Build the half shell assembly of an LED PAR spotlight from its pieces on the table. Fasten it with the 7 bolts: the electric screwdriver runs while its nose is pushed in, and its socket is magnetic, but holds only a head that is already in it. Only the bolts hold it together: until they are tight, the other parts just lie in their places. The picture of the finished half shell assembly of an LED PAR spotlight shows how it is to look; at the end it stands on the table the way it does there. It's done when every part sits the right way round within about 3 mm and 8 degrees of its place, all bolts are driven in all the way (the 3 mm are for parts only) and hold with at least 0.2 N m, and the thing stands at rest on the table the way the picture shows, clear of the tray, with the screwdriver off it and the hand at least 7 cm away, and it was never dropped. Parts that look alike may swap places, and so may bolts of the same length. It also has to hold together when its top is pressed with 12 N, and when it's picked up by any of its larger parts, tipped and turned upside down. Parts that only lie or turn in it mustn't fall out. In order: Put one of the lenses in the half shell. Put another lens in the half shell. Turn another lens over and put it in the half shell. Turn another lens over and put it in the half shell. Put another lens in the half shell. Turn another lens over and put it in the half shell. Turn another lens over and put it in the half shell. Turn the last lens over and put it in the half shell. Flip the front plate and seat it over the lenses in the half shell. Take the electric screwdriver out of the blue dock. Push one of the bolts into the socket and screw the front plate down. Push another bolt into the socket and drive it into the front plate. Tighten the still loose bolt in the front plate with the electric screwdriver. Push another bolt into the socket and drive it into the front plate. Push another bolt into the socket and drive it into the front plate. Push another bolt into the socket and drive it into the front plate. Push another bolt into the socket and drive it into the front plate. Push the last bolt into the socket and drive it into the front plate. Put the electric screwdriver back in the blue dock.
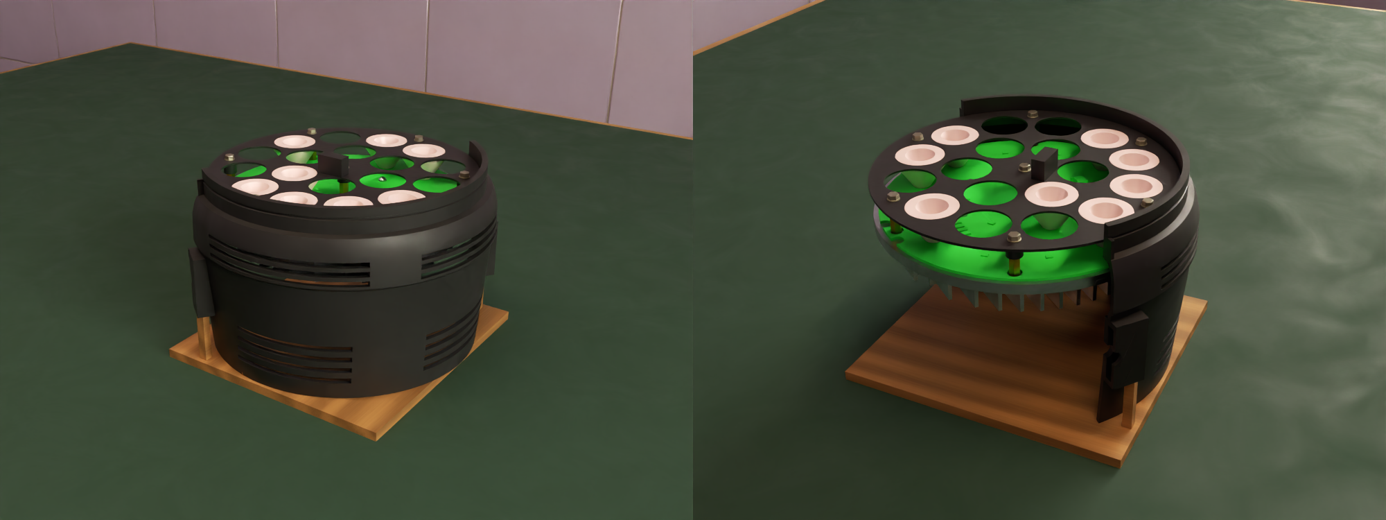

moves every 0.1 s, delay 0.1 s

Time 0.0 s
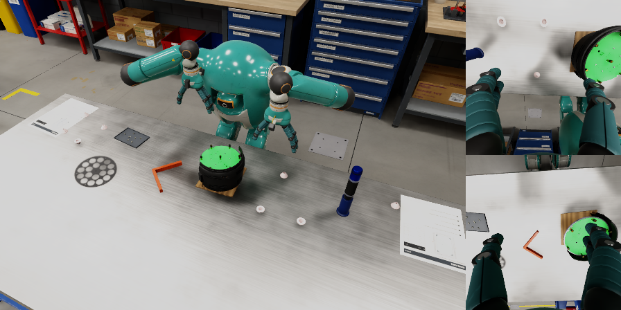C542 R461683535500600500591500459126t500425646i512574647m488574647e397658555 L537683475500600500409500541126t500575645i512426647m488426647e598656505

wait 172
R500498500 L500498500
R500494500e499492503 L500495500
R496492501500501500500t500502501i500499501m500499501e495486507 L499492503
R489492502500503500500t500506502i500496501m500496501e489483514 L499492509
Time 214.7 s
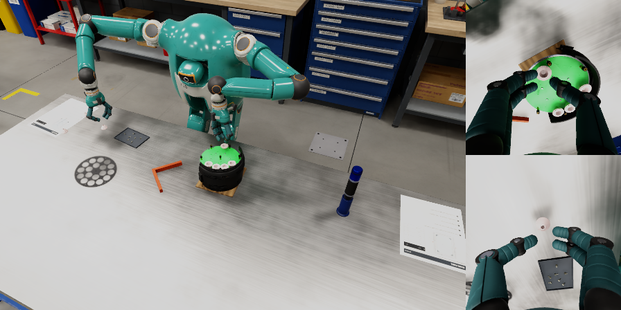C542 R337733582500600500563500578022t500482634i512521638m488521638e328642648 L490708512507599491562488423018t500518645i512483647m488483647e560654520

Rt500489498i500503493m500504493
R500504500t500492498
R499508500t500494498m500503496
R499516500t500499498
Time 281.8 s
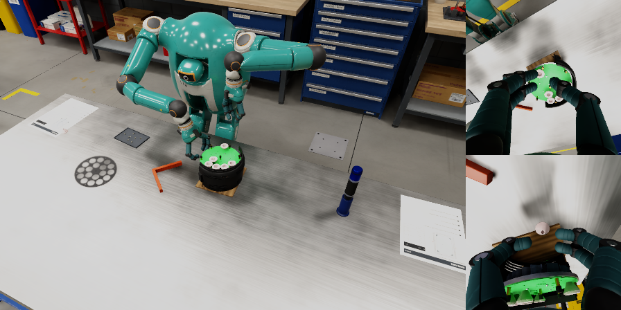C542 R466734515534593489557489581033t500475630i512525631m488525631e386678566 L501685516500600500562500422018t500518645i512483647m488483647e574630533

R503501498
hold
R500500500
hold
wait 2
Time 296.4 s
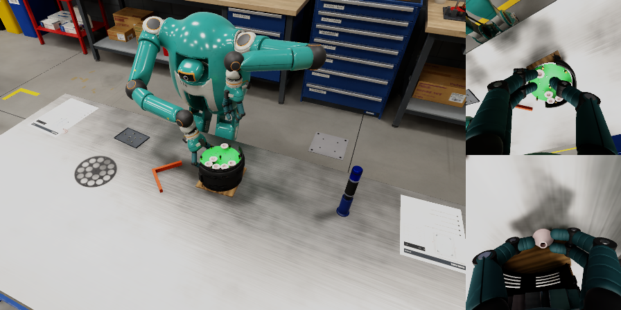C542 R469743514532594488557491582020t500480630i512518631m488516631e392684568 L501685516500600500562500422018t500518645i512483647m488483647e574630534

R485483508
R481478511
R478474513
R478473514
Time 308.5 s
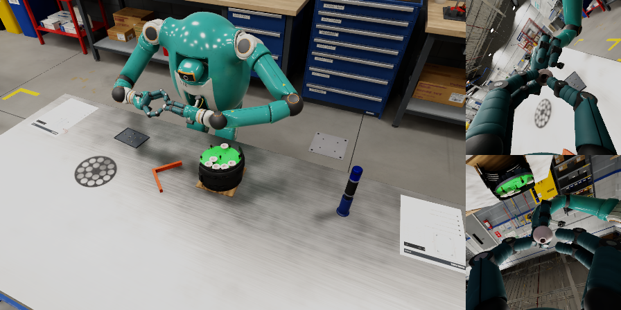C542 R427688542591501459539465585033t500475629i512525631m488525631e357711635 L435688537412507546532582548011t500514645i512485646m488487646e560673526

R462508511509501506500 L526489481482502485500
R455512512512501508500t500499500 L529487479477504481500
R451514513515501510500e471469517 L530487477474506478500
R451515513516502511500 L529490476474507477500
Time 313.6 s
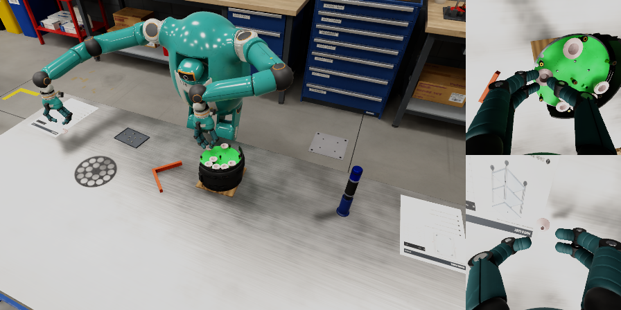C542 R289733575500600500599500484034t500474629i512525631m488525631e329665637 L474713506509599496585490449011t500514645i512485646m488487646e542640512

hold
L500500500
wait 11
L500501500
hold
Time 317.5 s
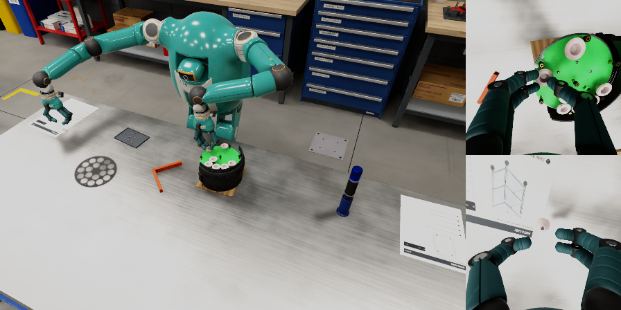C542 R289733575500600500599500484034t500474629i512525631m488525631e329665637 L474714506509599496585490449012t500515645i512485646m488486646e542640512

hold
Lt500501500m500499500
hold
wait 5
L500498500
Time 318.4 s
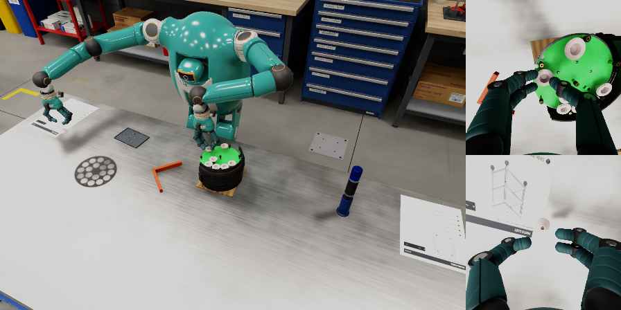C542 R289733575500600500599500484034t500474629i512525631m488525631e329665637 L474714506509599496585490449017t500518645i512484647m488483647e542640512

L500493500
L500488500
L500487500
L501490500501500499500
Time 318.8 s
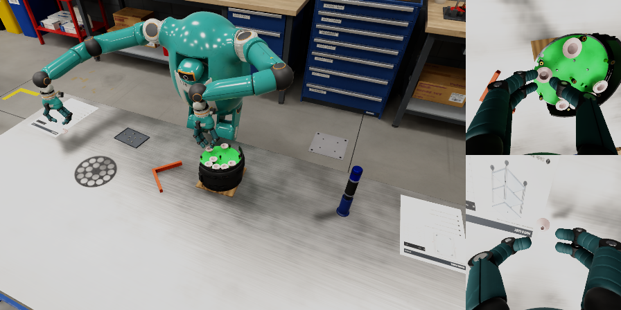C542 R289733575500600500599500484034t500474629i512525631m488525631e329665637 L474710506509599495585490449017t500518645i512484647m488483647e542638513

L500495500
L500498500500500500500
hold
L500500500
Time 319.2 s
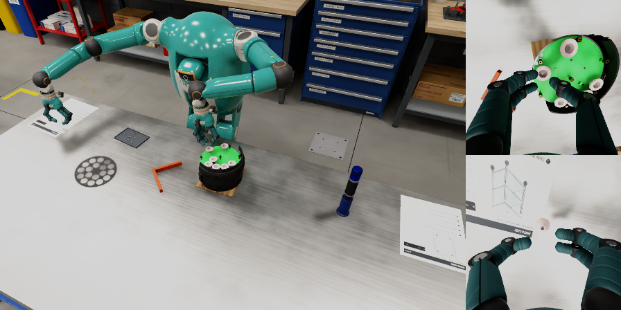C542 R289733575500600500599500484034t500474629i512525631m488525631e329665637 L474708507510599496585490449017t500518645i512484647m488483647e542638513

hold
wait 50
R500504500
R500510500
R500518500
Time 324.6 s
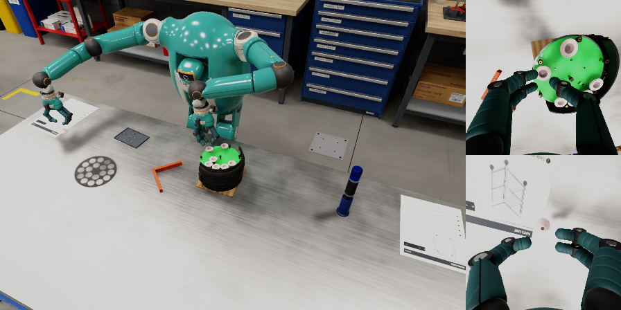C542 R289735575500600500599500484034t500474629i512525631m488525631e329666637 L474708507510599496585490449017t500518645i512484647m488483647e542638513

R499523500
R499524501
R499521501
R500515501
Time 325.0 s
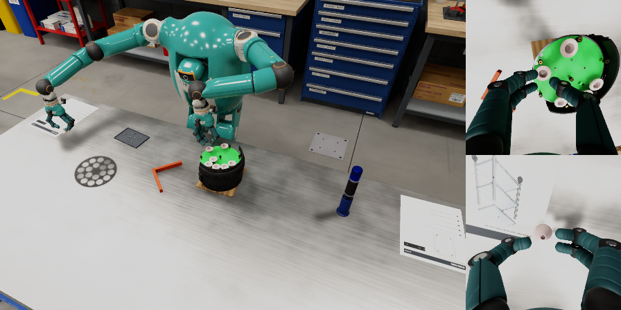C542 R289745575500600500599500484034t500474629i512525631m488525631e331670635 L474709507510599496585490449017t500518645i512484647m488483647e542638513

R500509500
R500504500
hold
hold
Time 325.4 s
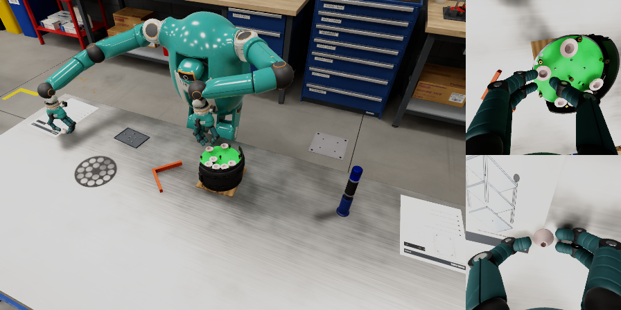C542 R289747575500600500599500484034t500474629i512525631m488525631e331672634 L474708507510599496585490449017t500518645i512484647m488483647e542638513

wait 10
R500501500
R500502500
R500504501
R500504501
R500503500
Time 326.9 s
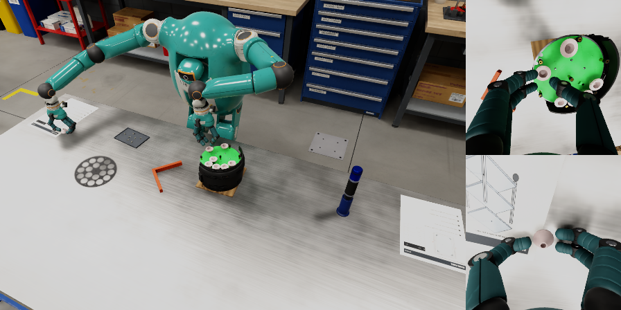C542 R289748575500600500599500484034t500474629i512525631m488525631e331672634 L474708507510599496585490449017t500518645i512484647m488483647e542638513

hold
R500502500
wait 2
Rm500500501
hold
Re502505500
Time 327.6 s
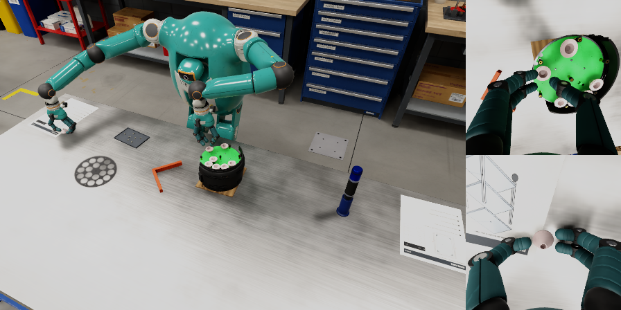C542 R289748575500600500599500484033t500474629i512524630m488525630e331672634 L474709507510599496585490449017t500518645i512484647m488483647e542638513

Rt500501500i500500501m500499501
Rt500505500i500495500m500495500
hold
Rt500504500i500495500m500495500
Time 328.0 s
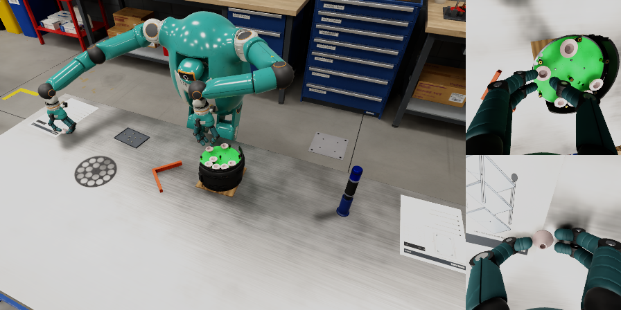C542 R289748575500600500599500484026t500478629i512521630m488521630e332673634 L474709507510599496585490449017t500518645i512484647m488483647e542638513

R500501501i500496500m500495500
Rt500502500i500496500
Rt500498500i500500501m500500501
Rt500500499i500499499m500499499
R499501500t500502499m500498499
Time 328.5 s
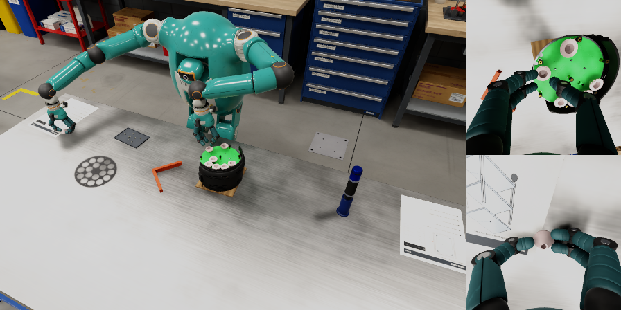C542 R289748575500600500599500484024t500478629i512518630m488519630e332673634 L474709507510599496585490449017t500518645i512484647m488483647e542638513

Rt500502499
R500500500t500503499i500497499m500497499
hold
Ri500498500
Rt500503499i500498500
Re502506500
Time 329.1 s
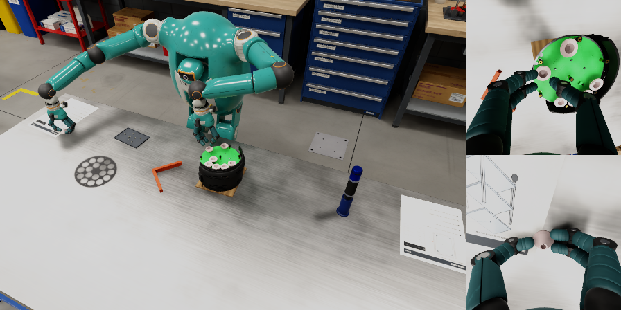C542 R289748575500600500599500484022t500479629i512517630m488518630e332673634 L474708507510599496585490449017t500518645i512484647m488483647e542638513

hold
R500499500t500503499m500497500
R500495500
R500494500i500497499
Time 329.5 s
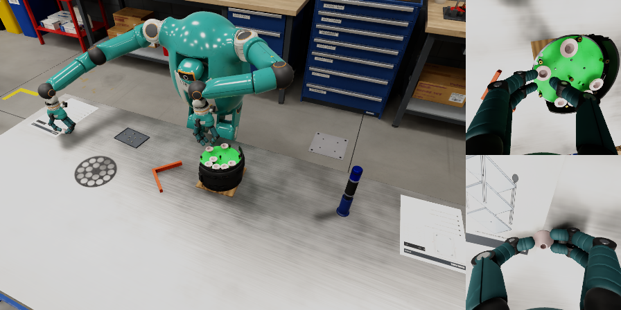C542 R289747575500600500599500484021t500479629i512517630m488518631e332674634 L474708507510599496585490449017t500518645i512484647m488483647e542638513

Rt500503499
Rm500497499
hold
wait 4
R500498500 L500499500
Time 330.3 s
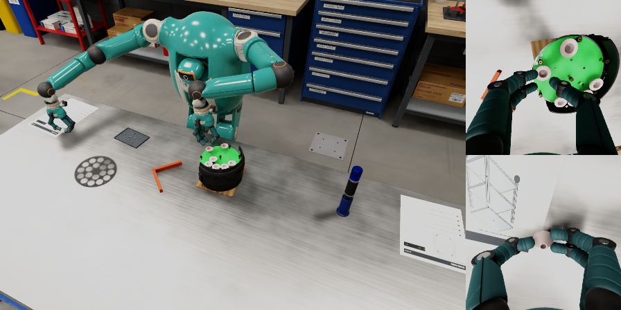C542 R289746575500600500599500484021t500479629i512517630m488518631e332674635 L474708507510599496585490449017t500518645i512484647m488483647e542638513

R500494500 L499495500500501500500
R503489499500500499500 L498490501501503502500
R510484498499499497500 L497485503502507506500
R520481495497499494500 L495482505504513510500
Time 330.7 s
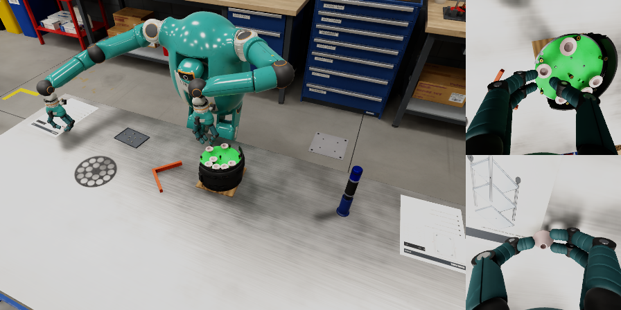C542 R291742575502600500599498484021t500479629i512517630m488517631e331672636 L473705507506600497583494444017t500518645i512484647m488483647e544636513

R530480493495499491500 L493481507505520514500
R538480490494498488500 L492482509505524518500
R544481489494497486500 L492483510504526521500
R547481489493497486500 L491483510503527523500
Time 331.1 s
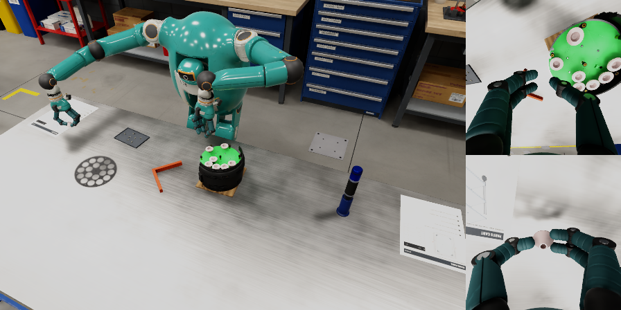C542 R307733571517598492598482488021t500479629i512517630m488517631e331671642 L469697511481598506559516420018t500518645i512484647m488483647e554635518

R548482488493497486500 L491483510500527524500
R549482488493497485500 L491483510498527524500
R548482488493498485500m500497498 L491483509496526525500
R547482488492498485500e502505507 L491484510494524526500
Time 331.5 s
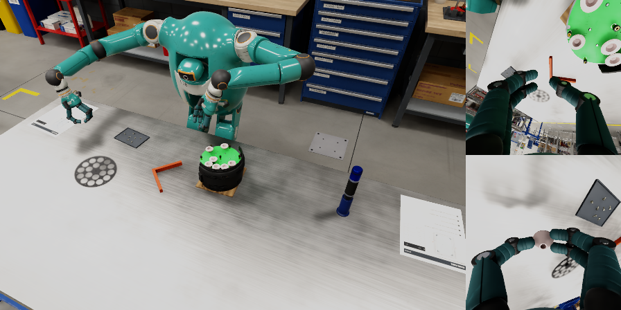C542 R328725566537591483592461494021t500479629i512517630m488517631e332672646 L465689515452586517515527405018t500518645i512484647m488483647e565636525

R547482488492498485500 L491484510492523527500
R547483489492498486500 L490486511491522527500
R547483487492497486500 L489490511489520528500
R547484487492497485500 L488496512488518529500e511516508
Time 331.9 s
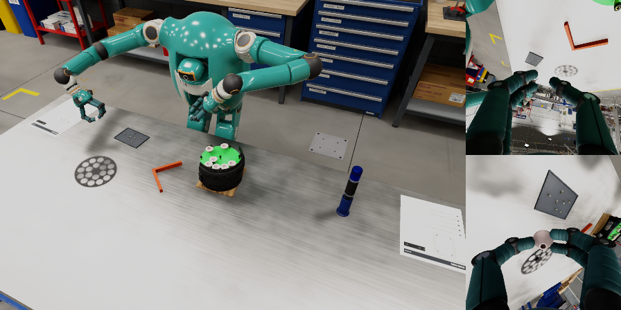C542 R349717561556579475582443503021t500479629i512517630m488517630e333676648 L460682520429565526476511404018t500518645i512484647m488483647e572640530

R548484487491498485500 L486502512486516529500
R548484488491498486500 L485506514485514530500
R547482487491498486500 L485508516483513531500
R547483487492499486500 L485511515483510530500
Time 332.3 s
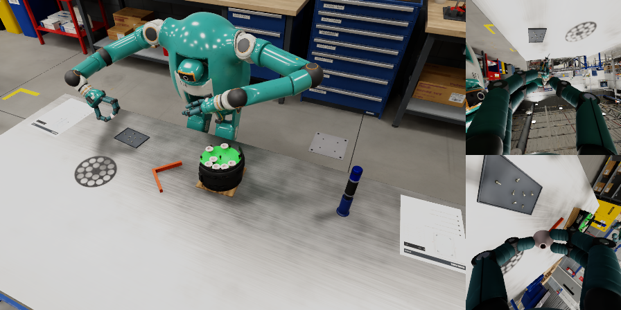C542 R370710555572562468568428514021t500479629i512517630m488517630e337685647 L453684527412536532458475413018t500518645i512484647m488483647e574654532

R548484488492499486500e512520495 L484511514482507530500
R548483489491498487500 L484510515482505530500
R548483489491499487500 L483509515484503527500
R548484488491499486500 L482508514487502522500
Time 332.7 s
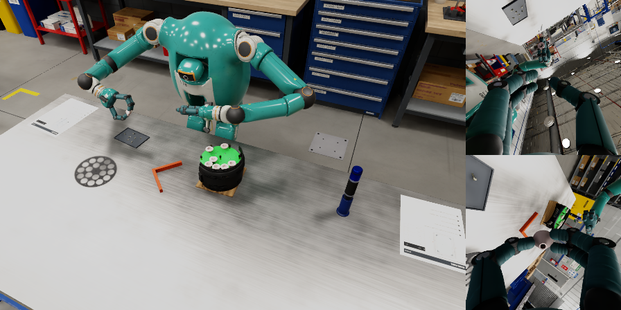C542 R389703550582545464555420523021t500479629i512517630m488517630e340692645 L447687532406509534468442425018t500518645i512484647m488483647e572676537

R548483488491499486500 L482504511491501515500
R548483488491499486500 L484503510494500509500
R548484488491500486500 L489502507
R548484488491500487500e525523486 L493501504
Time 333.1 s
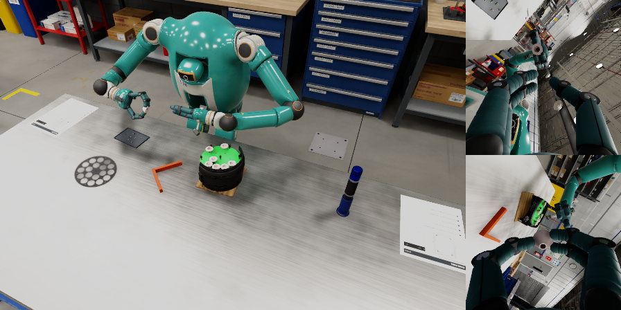C542 R412694545590519460535413536021t500479629i512517630m488517630e352706639 L439688537406494535480428434018t500518645i512484647m488483647e564696544

R544485489492500489500
R536487491493500490500m500497499
R525492494495500493500
R515495497497500496500
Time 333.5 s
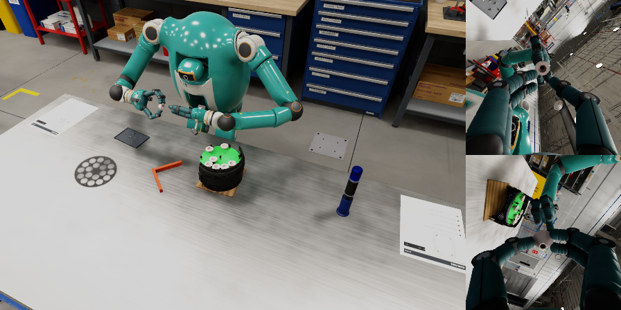C542 R428688541591502459522413545021t500479629i512517630m488517630e362714633 L438688537406494535480428434018t500518645i512484647m488483647e563696543

R507498499
hold
hold
hold
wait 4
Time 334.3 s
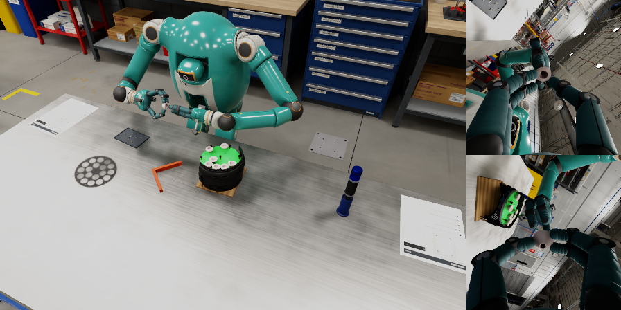C542 R430688541591500459521413546021t500479629i512517630m488517630e363714633 L438688537406494535480428434018t500518645i512484647m488483647e563696543

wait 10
L498500501
Rt500504498 L495499502
L492498504500500499500
L491498505
L493499503499499499500
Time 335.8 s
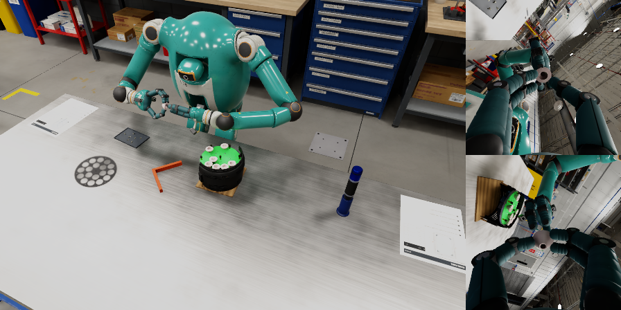C542 R430688541591500459521413546020t500479629i512517630m488517630e363714633 L436688538406495535479428434018t500518645i512484647m488483647e561695541

Rt500503499 L495500502
L498500501
hold
hold
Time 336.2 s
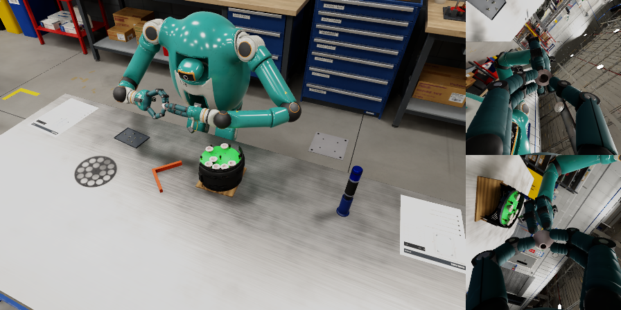C542 R430688541591500459521413546020t500479629i512517630m488517630e363714633 L434688539406496534479428434018t500518645i512484647m488483647e561695540

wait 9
Ri500498500
hold
L499500501
Ri500498499
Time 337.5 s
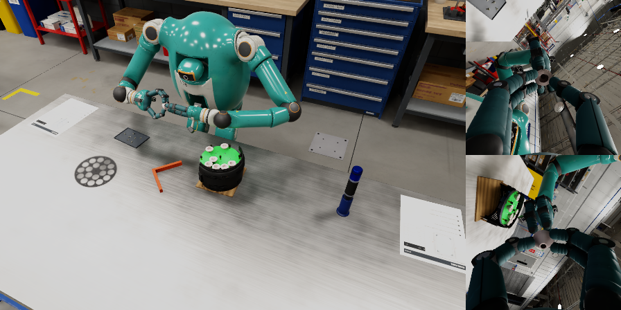C542 R430688541591500459521413546020t500479629i512516631m488517630e363714633 L434688539406496534479428434018t500518645i512484647m488483647e561695540

L498500501
L498500501
L498500501
hold
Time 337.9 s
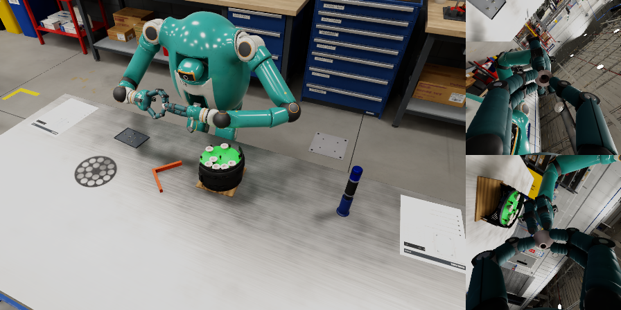C542 R430688541591500459521413546020t500479629i512516631m488517630e363714633 L433688540406496534479428434018t500518645i512484647m488483647e560695540

L498499501
hold
L500500500
hold
hold
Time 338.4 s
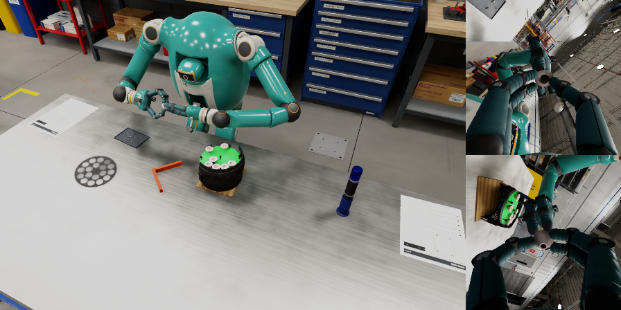C542 R430688541591500459521413545020t500479629i512516631m488517630e363714633 L433688540406496534479428434018t500518645i512483647m488483647e560695540

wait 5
Lt500497500i500503500m500503500
Lt500495500i500505500m500505500
Lt500495500i500505500m500505500
Lt500495500i500506500m500500499
Lt500500499i500506499m500499499
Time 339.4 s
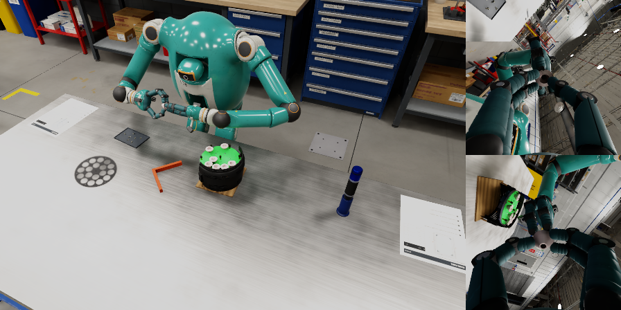C542 R430687541591500459521413546020t500479629i512516631m488517630e363714633 L433688540406496534479428434011t500514646i512486647m488486647e560695540

Lt500498499i500503499m500503499
Lt500495498i500505498m500505499
Lm500505499
Li500505498
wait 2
Rm500498499
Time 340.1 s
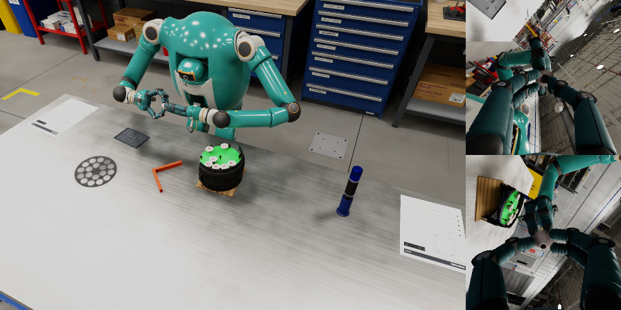C542 R430687541591500459521413546020t500479629i512516630m488517630e363714633 L433688540406496534479428434011t500514646i512486647m488487646e560695540

Rt500501500i500499500m500499500
Rt500499500i500501500m500501500
Rt500498500i500502500m500502500
Rt500496500i500504500m500503500
Rt500495500i500505500m500505500
Ri500506500m500507501
Rt500498500m500506500
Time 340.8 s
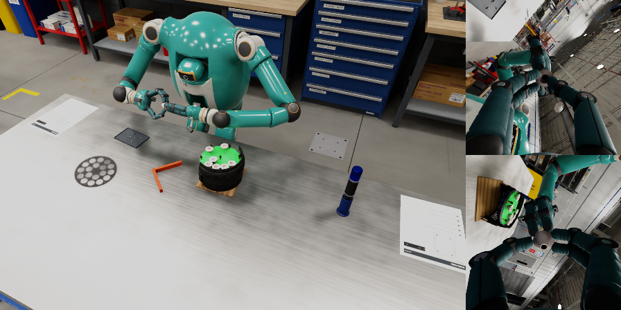C542 R430688541591500459521413545029t500475629i512521630m488521630e363714633 L433688540406496534479428434011t500515646i512487647m488487646e560695540

Rm500503500
hold
Rt500501500m500499500
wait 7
R498500501 L502500499
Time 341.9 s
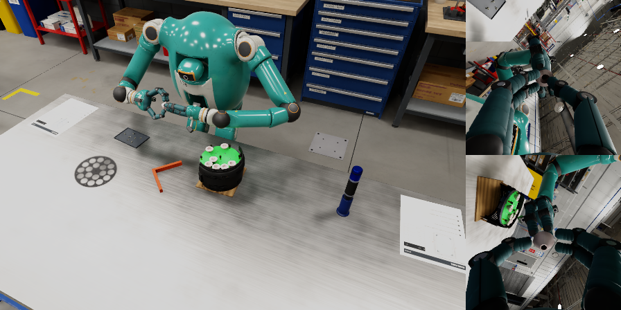C542 R430688541591500459521413546032t500475629i512524631m488524630e363714633 L433688540406496534479428434011t500515646i512487647m488487646e560695540

R495500502 L506500498499500499500
R489500506501500502500 L511499495495501498500
R480499510503500506500 L518496492489501496500
R471498515506500512500 L525494488481502494500
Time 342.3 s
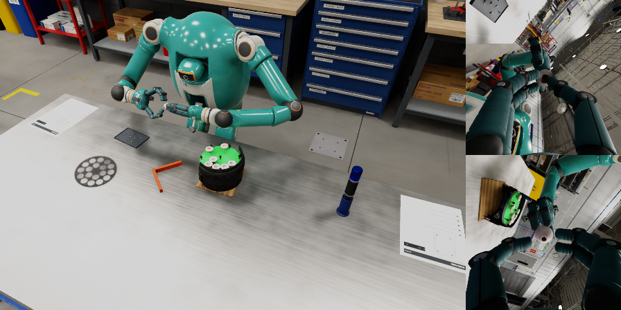C542 R425688543591505459524414544032t500475629i512524631m488524630e359712636 L438687538406502535476423440011t500515646i512487647m488487646e564690539

R464497520509500519500 L529492485474504492500
R460496523511500524500 L531491483470507491500
R458496524513500528500 L532490482469509491500
R457495525514499530500 L532490482468511490500
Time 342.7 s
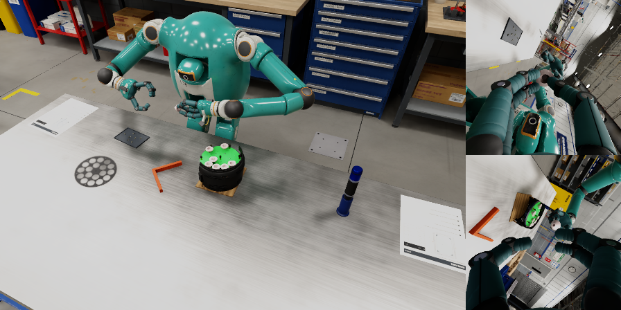C542 R408687553583541462553421531032t500475629i512524631m488524630e341692641 L451684531411529536462410479011t500515646i512487647m488487646e573672536

R458495525514499531500 L531490483469513490500
R458495525514500531500 L530492483470515490500
R458496524514500530500 L530497483471516489500
R459496525514499530500 L528502483473518489500
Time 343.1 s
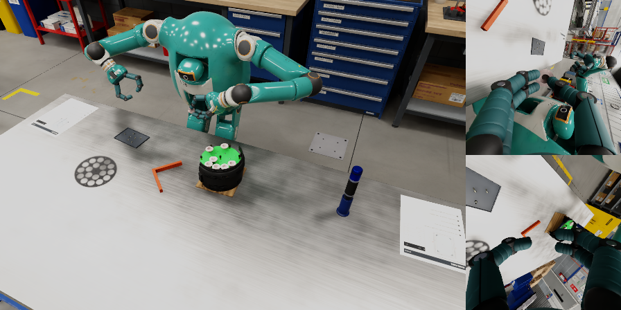C542 R389686563555580475584448517032t500475629i512524631m488524630e330667642 L465682523426558534449419529011t500515646i512487647m488487646e576657535

R458496525515499531500 L527508484474520488500
R460497524514500530500 L526515486475522488500
R464497521512500526500e498468495 L526519486477524488500
R470498517510500522500e499471497 L526521486479525487500
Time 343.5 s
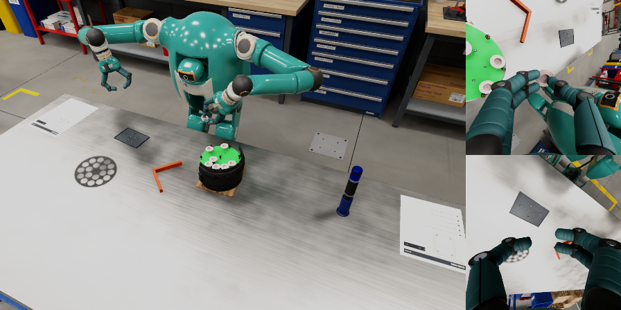C542 R371685574516598493598485511032t500475629i512524631m488524630e327650641 L477688517449581528454446571011t500515646i512487647m488487646e574653532

R479498512508500516500e500478498 L525520486480526486500
R488499507505500509500 L525520486482527486500
R495500503 L525521486484527485500
L523523488487527485500
